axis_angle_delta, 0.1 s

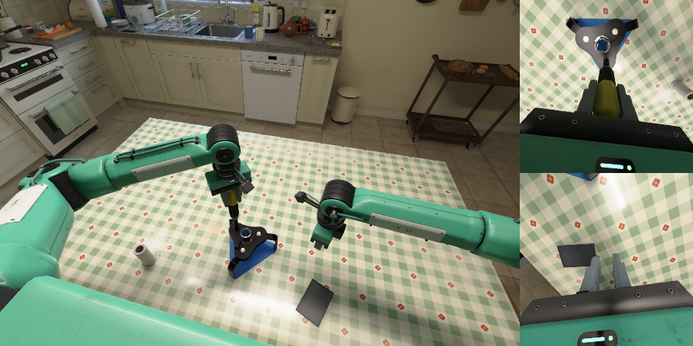R 483 -76 173, -1 1 -100, 96 -27 -1, 19. L 502 196 267, 0 -1 -100, -64 77 0, 29. Head 14 46. Camera 134 20 799, 67 17 -72, 24 -97 0

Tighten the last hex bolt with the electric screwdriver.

right position: 0.0 0.0 0.0
left position: 0.0 0.0 -0.3; rotation: -0.19 0.96 -0.21 0.4; gripper: 0.0
